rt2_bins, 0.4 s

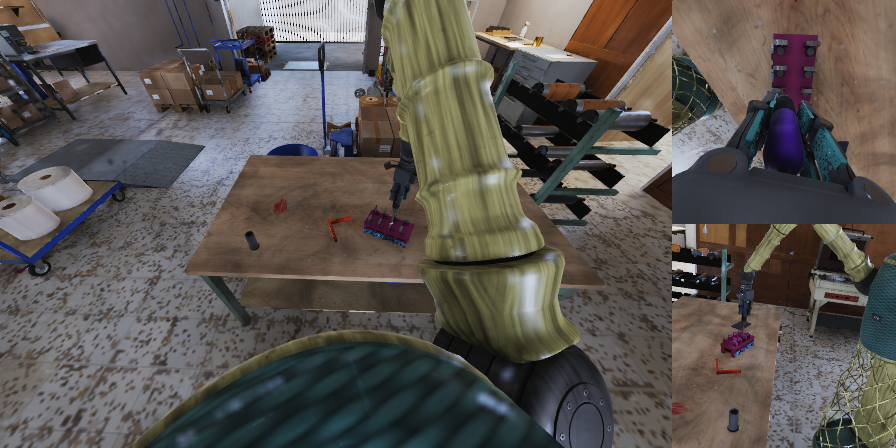R 639 -590 1023, 1 1 -100, 34 -94 0, 29. Base. Head -27 47. Camera 123 -38 1618, 61 -31 -73, -45 -89 0

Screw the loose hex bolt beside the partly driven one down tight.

0 123 131 137 128 127 165 222 128 128 128 128 128
